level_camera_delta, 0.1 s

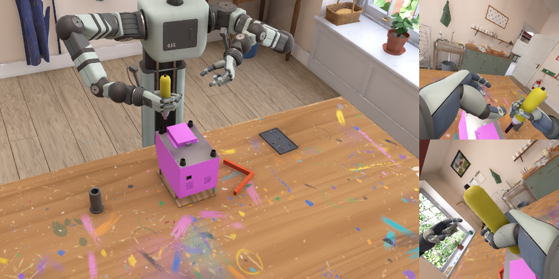R -42 854 1267, 94 -3 35, 35 1 -94, 0, tips 11 43 99, 18 41 104, 3 37 103, -10 37 100. L 49 800 1296, -85 34 -40, -43 0 90, 35, tips 12 -6 104, 13 -71 105, 5 -36 62, -9 -34 55. Base. Camera 1218, 4 63 78, 100 -7 0

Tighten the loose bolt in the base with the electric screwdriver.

R475499509500500501501t506521487i498480489m502495497r500499500 L470497510500506500501t500500500i500499500m500500500r500500500 B500500500
